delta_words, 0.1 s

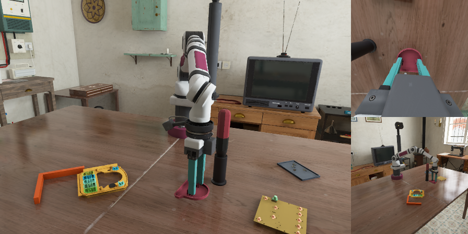R 61 352 534, 0 100 -1, -47 -1 -88, 42. Camera 416, 1 30 95, 100 -2 0

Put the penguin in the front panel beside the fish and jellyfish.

R left 45 up 12 away 15 ccw 9 close 4
